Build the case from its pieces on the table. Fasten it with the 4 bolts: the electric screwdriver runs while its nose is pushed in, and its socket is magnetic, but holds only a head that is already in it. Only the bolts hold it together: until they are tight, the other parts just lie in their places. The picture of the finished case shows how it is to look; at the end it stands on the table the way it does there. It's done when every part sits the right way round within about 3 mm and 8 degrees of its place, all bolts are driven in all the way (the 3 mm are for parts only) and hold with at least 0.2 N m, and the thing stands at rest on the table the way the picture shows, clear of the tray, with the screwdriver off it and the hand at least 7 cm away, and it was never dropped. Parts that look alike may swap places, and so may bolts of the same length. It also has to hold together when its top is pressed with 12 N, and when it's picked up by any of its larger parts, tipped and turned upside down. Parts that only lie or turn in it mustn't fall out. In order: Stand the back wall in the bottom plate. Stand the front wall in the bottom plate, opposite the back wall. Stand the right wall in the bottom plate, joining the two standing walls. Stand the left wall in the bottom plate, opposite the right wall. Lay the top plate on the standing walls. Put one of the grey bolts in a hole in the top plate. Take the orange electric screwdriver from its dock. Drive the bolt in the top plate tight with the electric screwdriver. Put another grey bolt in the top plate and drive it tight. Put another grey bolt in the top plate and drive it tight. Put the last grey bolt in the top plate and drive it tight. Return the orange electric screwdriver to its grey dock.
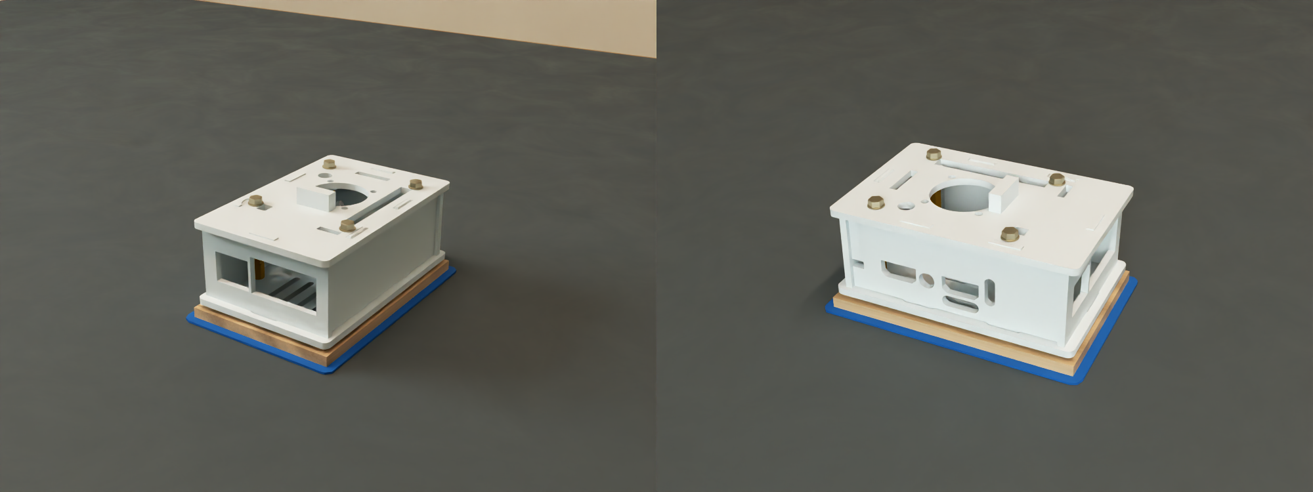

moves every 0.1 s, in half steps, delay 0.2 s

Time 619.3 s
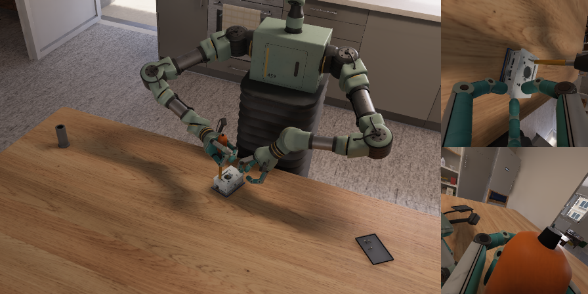C538 R521739542552498414415511448000t500500636i486485581m501499586e444714638 L534772563433575502427435478026t500521632i518489632m482489632e641715546

R509494499i535518441m486515435
R507490500i533517440m487515434
R507486500i532516438m486515435
R506482498i535518441m487515434
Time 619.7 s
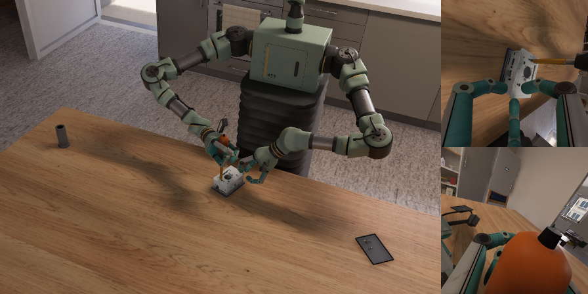C538 R522739541552498414415511448000t500500636i486485581m501499586e444714637 L534772563433575502427435478026t500521632i518489632m482489632e641715546

R506482498i533517440m486515435
R504486499i532516438m487515434
R503490501i535518441m486515435
R503492501i533517440m487515434
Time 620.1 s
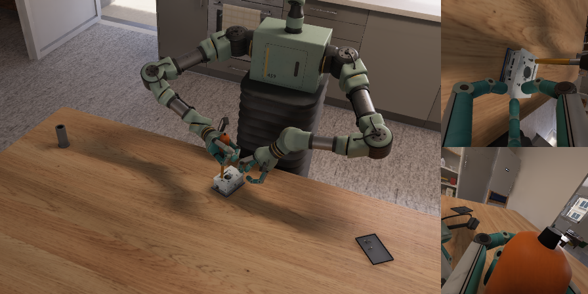C538 R522737541552498414415511448000t500500636i486485581m501499586e444712636 L534772563433575502427435478026t500521632i518489632m482489632e641715546

Ri532516438m486515435e502492492
Ri535518441m487515434
R501496502i533517440m486515435
Ri532516438m487515434
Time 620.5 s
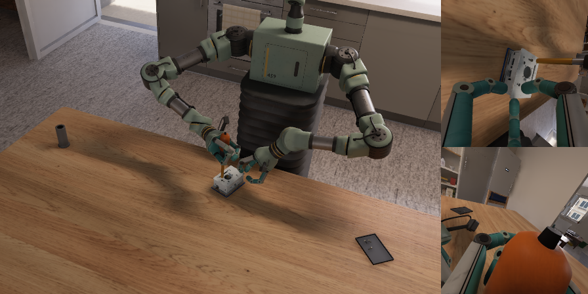C538 R522736541552498414415511448000t500500636i486485581m501499586e444712636 L534772563433575502427435478026t500521632i518489632m482489632e641715546

Ri535518441m486515435
Ri533517440m487515434
Ri532516438m486515435
Ri535518441m487515434
Ri533517440m486515435
Ri532516438m487515434
Ri535518441m486515435
Ri533517440m487515434
Ri532516438m486515435
Ri535518441m487515434
Ri533517440m486516435
Ri532516438m487515434
Ri535518441m486516435
Ri533517440m487515434
Ri532516438m486516435
Ri535518441m487515434
Ri533517440m486516435
Ri532516438m487515434
Ri535518441m486516435
Ri533517440m487515434
Ri532516438m486516435
Ri535518441m487515434
Ri533517440m486516435
Ri532516438m487515434
Ri535518441m486515435
Ri533517440m487515434
Ri532516438m486515435
Ri535518441m487515434
R503500501i533517440m486515435
R504506499502500503500i532516438m487515434
R504512499i535518441m486515435
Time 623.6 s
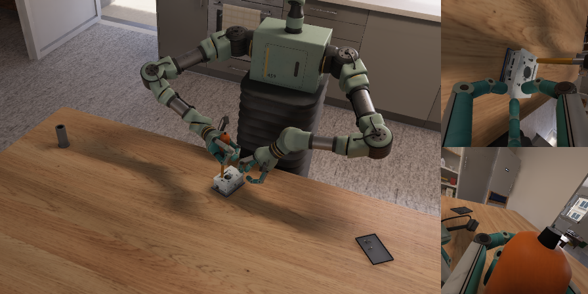C538 R522736541552498414415511448000t500500636i486485581m501499586e444711636 L534772563433575502427435478026t500521632i518489632m482489632e641715546

R504514499i533517440m487515434
R503512501i532516438m486515435
R503508501i535518441m487515434
R503504501i533517440m486515435
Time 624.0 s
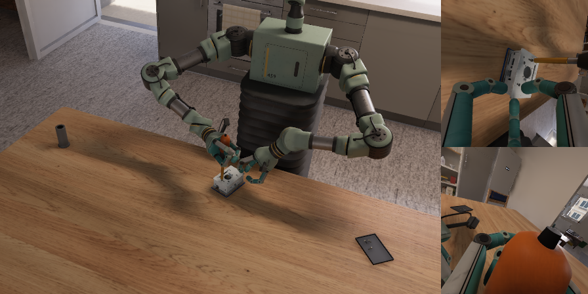C538 R523739540552499414415510448000t500500636i486485581m501499586e445712635 L534772563433575502427435478026t500521632i518489632m482489632e641715546

R503504501i532516438m487515434
R501504502i535518441m486515435
R502506503i533517440m486515434
R502508503i532516438m485515435
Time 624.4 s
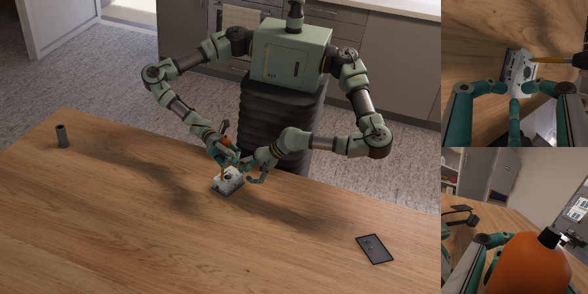C538 R523740540552499414415510448000t500500636i486485581m501499586e445713635 L534772563433575502427435478026t500521632i518489632m482489632e641715546

R502510503i535518441m486515434
Ri533517440m485516435
R502506503500502500500i532516438m486515434
Ri535518441m485516435
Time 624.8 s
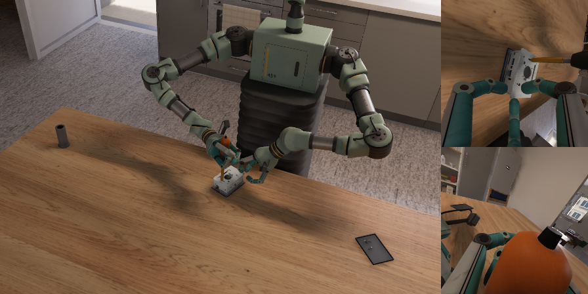C538 R523740540552500414415510448000t500500636i486485581m501499586e445713635 L534772563433575502427435478026t500521632i518489632m482489632e641715546

R501502502i533517440m486515434
R501500502i532516438m485516435
R501494502i535518441m486515434
R502492503i533517440m485516435
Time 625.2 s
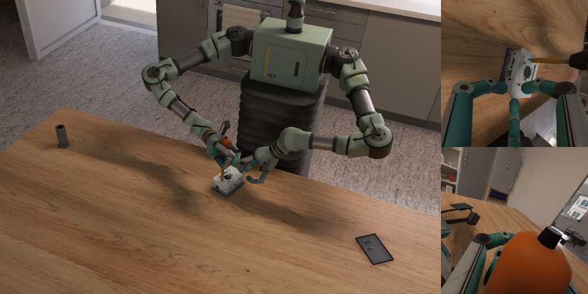C538 R523741540551500414414510449000t500500636i486485581m501499586e445713635 L534772563433575502427435478026t500521632i518489632m482489632e641715546

Ri532516438m486515434
R502492503i535518441m485516435
Ri533517440m486515434
R504492502i532516438m486516435
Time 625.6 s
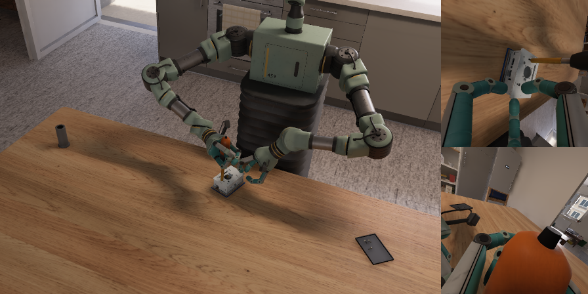C538 R523740540551500414414510449000t500500636i486485581m501499586e445713635 L534772563433575502427435478026t500521632i518489632m482489632e641715546

Ri535518441m486515434
R503494501i533517440m486516435
Ri532516438m487515434
Ri535518441m486516435
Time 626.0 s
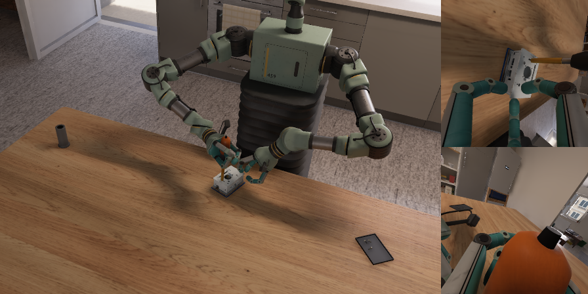C538 R523740540551499414414510449000t500500636i486485581m501499586e445713635 L534772563433575502427435478026t500521632i518489632m482489632e641715546

Ri533517440m487515434
Ri532516438m486516435
Ri535518441m487515434
Ri533517440m486516435
Ri532516438m487515434
Ri535518441m486516435
Ri533517440m486515434
Ri532516438m486516435
R502494503i535518441m486515434
R502492503i533517440m485516435
R501490502i532516438m486515434
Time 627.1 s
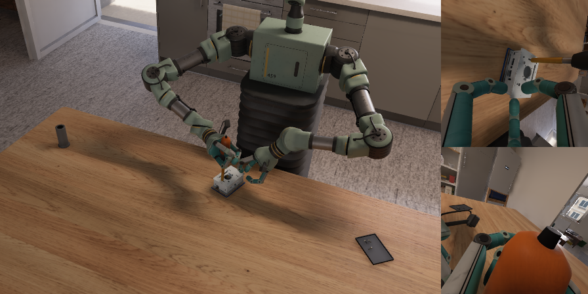C538 R523740540551499414414510449000t500500636i486485581m501499586e445713635 L534772563433575502427435478026t500521632i518489632m482489632e641715546

Ri535518441m485515435
Ri533517440m486515434
Ri532516438m485515435
Ri535518441m486515434
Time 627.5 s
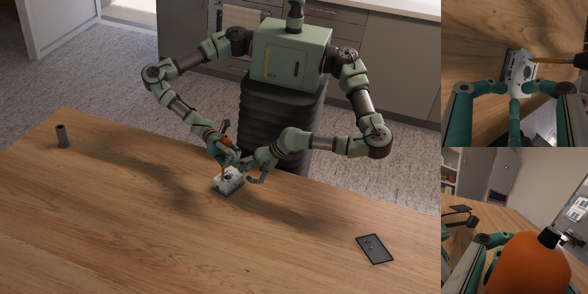C538 R523739540551499414414510449000t500500636i486485581m501499586e445713635 L534772563433575502427435478026t500521632i518489632m482489632e641715546

Ri533517440m485515435
Ri532516438m486515434
Ri535518441m485515435
Ri533517440m486515434
Ri532516438m485515435
Ri535518441m486515434
Ri533517440m485515435
Ri532516438m486515434
Ri535518441m485516435
R504494502i533517440m486515434
Ri532516438m486516435
R502492503i535518441m486515434
Ri533517440m486516435
Ri532516438m486515434
R501496502i535518441m486516435
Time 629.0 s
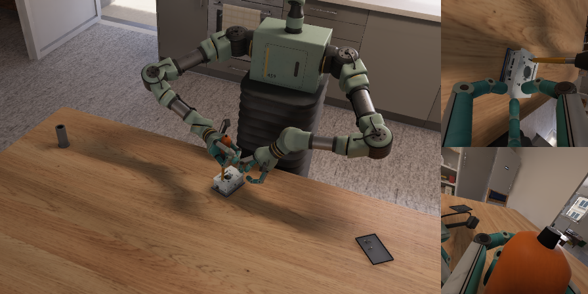C538 R523739540551499414414510449000t500500636i486485581m501499586e445713635 L534772563433575502427435478026t500521632i518489632m482489632e641715546

Ri533517440m486515434
Ri532517438m485516435
Ri535518441m486515434
Ri533517440m485516435
Ri532516438m486515434
Ri535518441m485516435
Ri533517440m486515434
Ri532516438m485516435
Ri535518441m486515434
R503494501i533517440m485516435
R503490501i532516438m486515434
R503488501i535518441m485516435
R504486499i533517440m486515434
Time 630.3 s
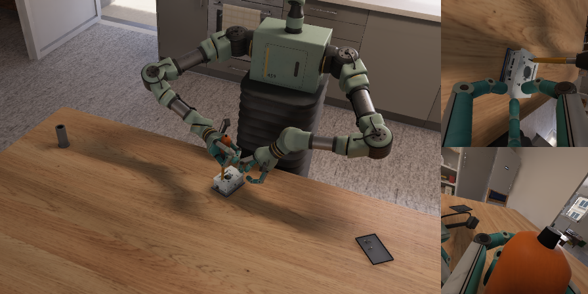C538 R523738540551499414414510449000t500500636i486485581m501499586e445712635 L534772563433575502427435478026t500521632i518489632m482489632e641715546

R508484497501498502500i532517438m485516435
R516482491i535518441m486515434
R528484484i533517440m485516435
R530490480i532517438m486515434
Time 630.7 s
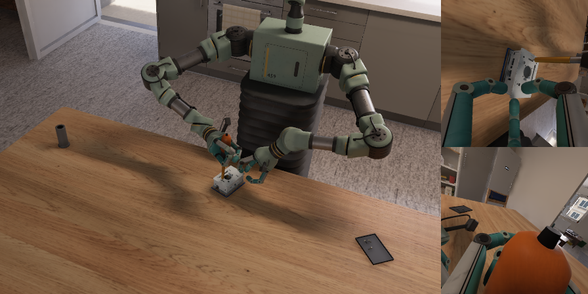C538 R524736539551499414415510449000t500500636i486485581m501499586e445711634 L534772563433575502427435478026t500521632i518489632m482489632e641715546

R526498482i535518441m485516435
R518502488i533517440m486515434
R511506495i532517438m485516435
Ri535518441m486515434
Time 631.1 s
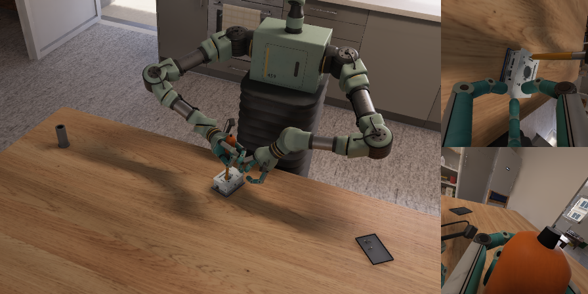C538 R528736536552499414415510448000t500500636i486485581m501499586e447711629 L534772563433575502427435478026t500521632i518489632m482489632e641715546

Ri533517440m485516435
Ri532517438m486515434
Ri535518441m485516435
Ri533517440m486515434
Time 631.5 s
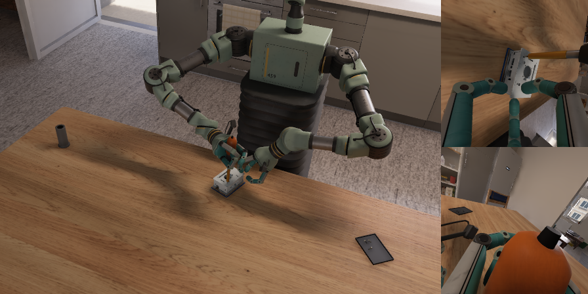C538 R528737536552499414415510448000t500500636i486485581m501499586e448712629 L534772563433575502427435478026t500521632i518489632m482489632e641715546

Ri532517438m485516435
Ri535518441m486515434
Ri533517440m485516435
Ri532517438m486515434
Ri535518441m485516435
Ri533517440m486515434
Ri532517438m485516435
Ri535518441m486515434
Ri533517440m485516435
Ri532517439m486515434
R502498503i535518441m485516435
Ri533517440m486515434
Ri532517439m485516435
R504498502i535518441m486515434
Ri533517440m485516435
R504498502i532517439m486515434
R502500503i535518441m485516435
Ri533517440m486515434
R499502503i532517439m485516435
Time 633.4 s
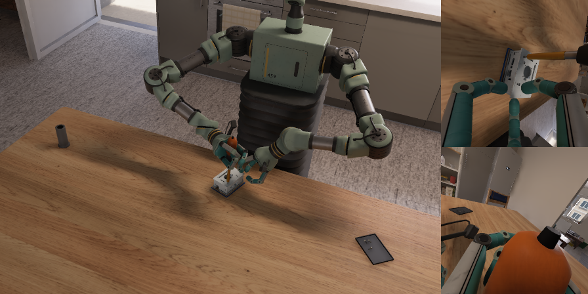C538 R529737536552499414415510448000t500500636i486485581m501499586e448712629 L534772563433575502427435478026t500521632i518489632m482489632e641715546

Ri535518441m486515434
Ri533517440m485516435
Ri532517438m486515434
Ri535518441m485516435
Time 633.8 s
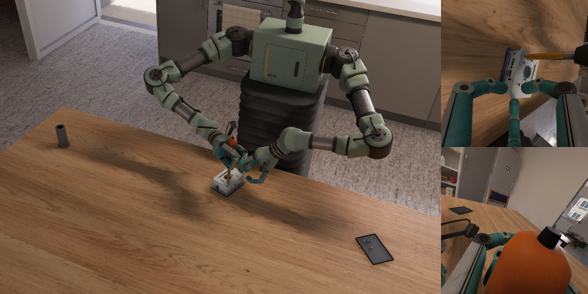C538 R528738536552499414415510448000t500500636i486485581m501499586e448713629 L534772563433575502427435478026t500521632i518489632m482489632e641715546

Ri533517440m486515434
Ri532517438m485516435
Ri535518441m486515434
Ri533517440m485516435
R504500502i532517438m486515434
R504502502i535518441m485516435
R504504502i533517440m486515434
R502506503i532517439m485516435
R501506502i535518441m486515434
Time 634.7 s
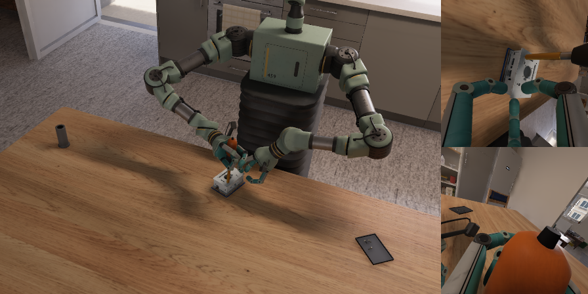C538 R529739536552499414415510448000t500500636i486485581m501499586e448713629 L534772563433575502427435478026t500521632i518489632m482489632e641715546

R502506503i533517440m485516435
R499508503i532517439m486515434
R501510504i535518441m485516435
R499510503i533517440m486515434
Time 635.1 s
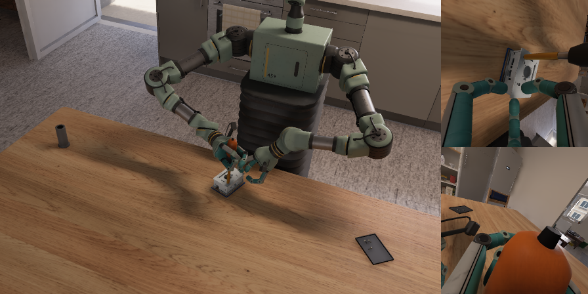C538 R529739536552499414415510448000t500500636i486485581m501499586e448714629 L534772563433574502427435478026t500521632i518489632m482489632e641715546

Ri532517438m485516435
R502508503i535518441m486515434
Ri533517440m485516435
Ri532517438m486515434
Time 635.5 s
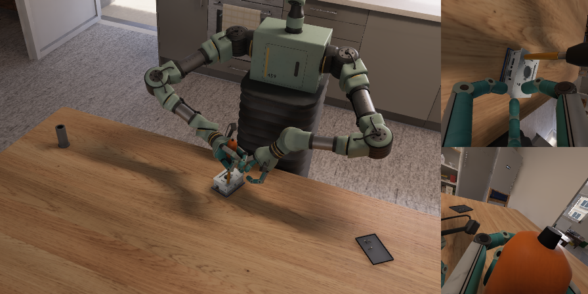C538 R529740536552500414415510449000t500500636i486485581m501499586e448714629 L534772563433575502427435478026t500521632i518489632m482489632e641715546

Ri535518441m485516435
Ri533517440m486515434
R501506504i532517438m485516435
Ri535518441m486515434e503508501
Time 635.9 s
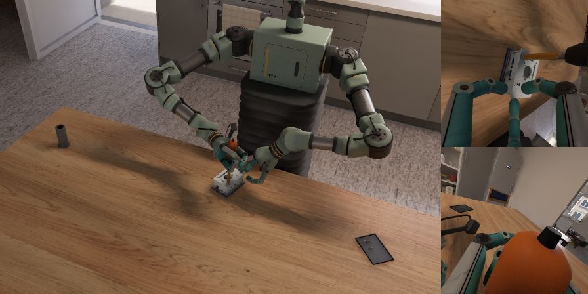C538 R529740536552500414415510449000t500500636i486485581m501499586e448714628 L534772563433575502427435478026t500521632i518489632m482489632e641715546

Ri533517440m485516435
R501506504i532517438m486515434
R501506504i535518441m485516435
Ri533517440m486515434
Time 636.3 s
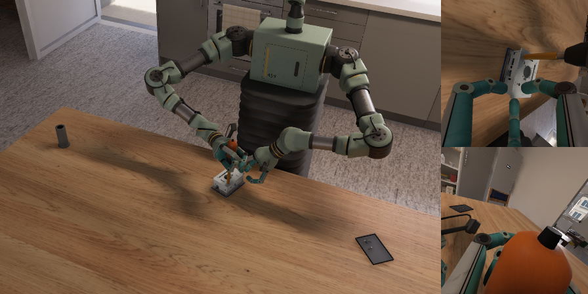C538 R529740536552500414415510448000t500500636i486485581m501499586e448714628 L534772563433574502427435478026t500521632i518489632m482489632e641715546

Ri532517438m485516435
R501506504i535518441m486515434
R501508504i533517440m485516435
Ri533517441m486515434
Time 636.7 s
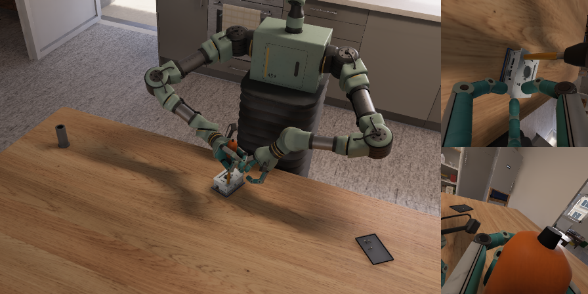C538 R529741536552500414415510448000t500500636i486485581m501499586e448714628 L534772563433575502427435478026t500521632i518489632m482489632e641715546

Ri533518440m485516435
Ri535518440m486515434
Ri533517441m485516435
Ri533517440m486515434
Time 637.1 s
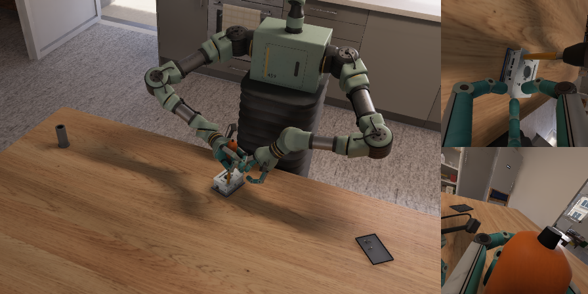C538 R529741536552500414415510448000t500500636i486485581m501499586e448714628 L534772563433574502427435478026t500521632i518489632m482489632e641715546

Ri532517438m485516435
Ri535518441m486515434
Ri535518440m485516435
Ri533517441m486515434
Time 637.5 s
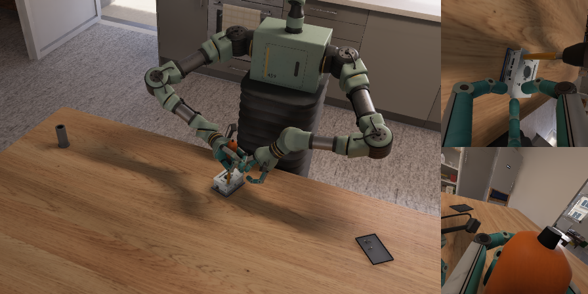C538 R529741536552500414415510448000t500500636i486485581m501499586e448714628 L534772563433574502427435478026t500521632i518489632m482489632e641715546

R499506506i533517440m485516435
Ri532517438m486515434
Ri535518441m485516435
Ri535518440m486516434
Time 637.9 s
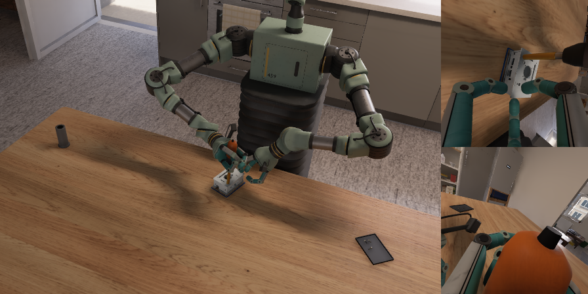C538 R529741536552500414415510448000t500500636i486485581m501499586e448714629 L534772563433574502427435478026t500521632i518489632m482489632e641715546

Ri533517441m485516435
Ri533517440m486516434
Ri533517441m485516435
Rm486516434
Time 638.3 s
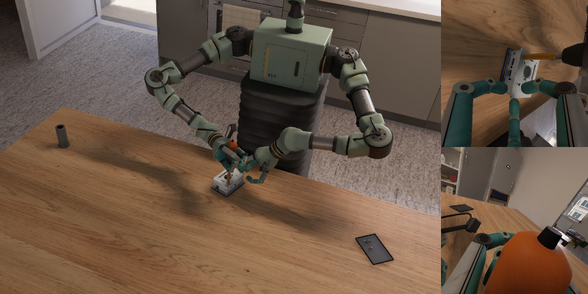C538 R529741536552500415415510448000t500500636i486485581m501498586e448714629 L534772563433574502427435478026t500521632i518489632m482489632e641715546

R499506503m485516435
Rm486516434
Ri535518440m485516435
Rm486516434
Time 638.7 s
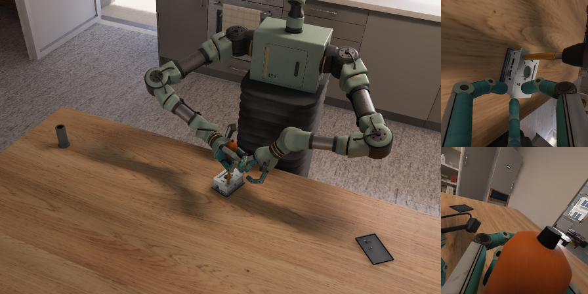C538 R529741536552500415415510448000t500500636i486485581m501498586e448714629 L534772563433574502427435478026t500521632i518489632m482489632e641715546

R501502504i535518441m485516435
R501500504i532517438m486516434
R501496504m485516435
R501496504i533518440m486515434
R501496504500498500500m485516435
R502498506500496500500i533519441m486515434
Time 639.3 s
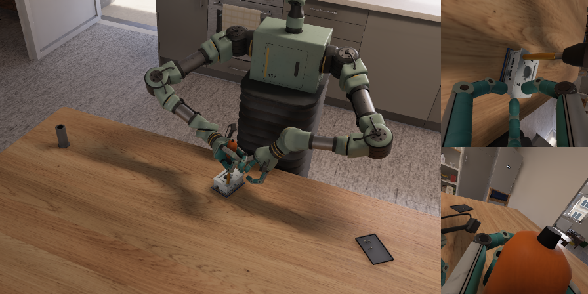C538 R529741536552500414415510448000t500500636i486485581m501498586e448714629 L534772563433575502427435478026t500521632i518489632m482489632e641715546

R503498505500494500500i533518441m485516435
R505496507500492500500i533517440m486515434
R505496507500492500500i533518441m485516435
Rm486515434
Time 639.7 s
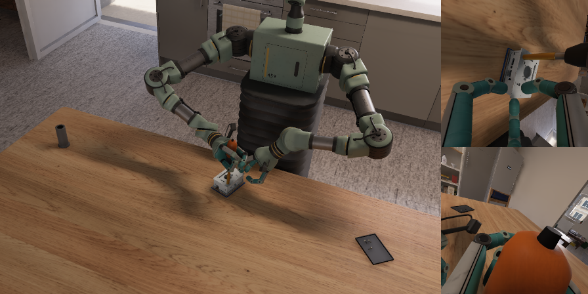C538 R529740536553500415416510447000t500500636i486485581m501498586e448714629 L534772563433575502427435478026t500521632i518489632m482489632e641715546

R502494503i535518440m485516435
R502494503m486515434
Ri535518441m485515435
R502492503i533517439m486515434
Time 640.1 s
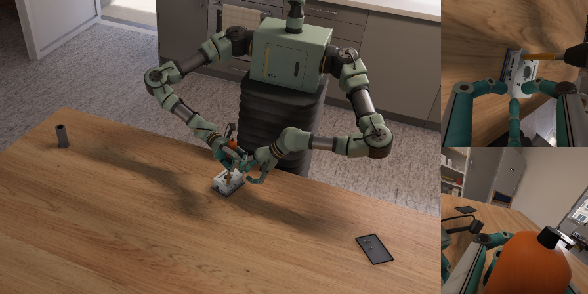C538 R529740537556499417418510444000t500500636i486485581m501498586e448714630 L534772563433575502427435478026t500521632i518489632m482489632e641715546

Rm485515435
R501490502i533518440m486515434
R501490502m485515435
R501488502i534519441m486515434
Ri534518441m485515435
R501492502i533517441m486515434
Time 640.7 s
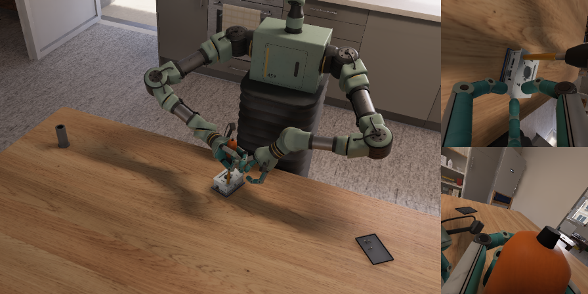C538 R529739537556499417418510444000t500500636i486485581m501499586e448714630 L534772563433575502427435478026t500521632i518489632m482489632e641715546

Rm485515435
R501494502m486515434
Ri535518440m485515435
Rm486515434
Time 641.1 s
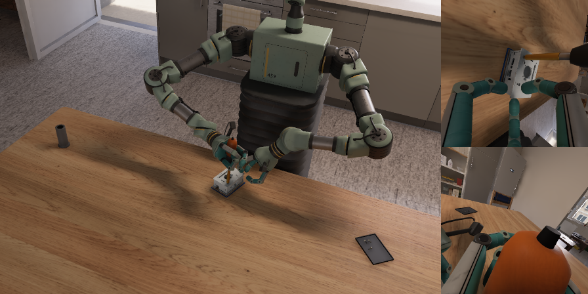C538 R529739537556499417418510444000t500500636i486485581m501499586e448713630 L534772563433575502427435478026t500521632i518489632m482489632e641715546

Ri535518441m485515435
Ri533517439m486515434
Rm485515435
Ri533518440m486515434
Rm485515435
Ri534519441m486515434
Ri534518441m485515435
Ri533517441m486515434
Rm485515435
Rm486515433
Ri535518440m485515435
Rm486514433
Ri535518441m485515435
Ri533517439m486514433
Rm485515435
Ri533518440m486514433
Rm485515435
Ri534519441m486514433
Ri534518441m485515435
Rm486514433
Ri534519441m485515435
Ri534518441m486514433
Ri533517441m485515435
Rm486514433
Rm485515435
Ri535518440m486514433
Rm485515435
Ri535518441m486514433
Ri533517439m485515435
Ri535518440m486514433
Ri535518441m485515435
Ri533517439m486514433
R499492503500502500500m485514435 L507494503
R492482506499506498500i533518440m486514433 L518490502
R479476512499508498500m485514435 L530478499
R455474526501508497500i534519441m486514433e476482536 L538464491
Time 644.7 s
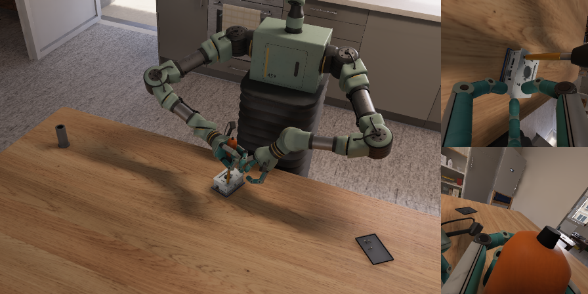C538 R529738537556499417417510445000t500500636i486485581m501499586e447713630 L534772563433575502427435478026t500521632i518489632m482489632e641715546

R429480539i533517440m485514435 L538452481499500498500
R405484553m486514433e457480590 L533448470498502497500
R389488561i533518441m485514435 L539454461494506492500
R378490566i535518440m486514433e459472613 L555468450491512487500
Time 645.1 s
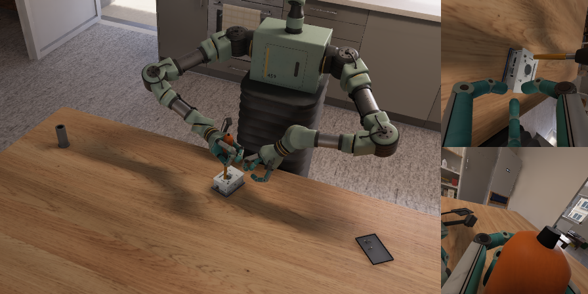C538 R522735540553498415416511448000t500500636i486485581m501499586e443711638 L540767561434575502427436478026t500521632i518489632m482489632e647710546

R374492567i533517441m485514435 L580482440488516482500
R371492566m486514433 L600492434485520479500e559424508
R376492563501500502500i535518440m485514435 L614494429484522477500
R382492561m486514433 L619494426483522475500
